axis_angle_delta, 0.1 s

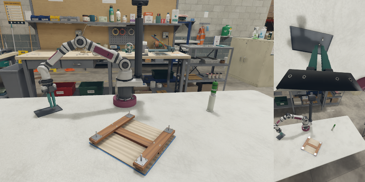R 59 -475 792, 9 9 -99, -69 72 1, 10. Camera 1092 -66 1278, -92 13 -36, 13 99 2

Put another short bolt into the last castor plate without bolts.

position: -0.1 -0.1 -0.1; rotation: -0.37 0.77 0.52 5.8
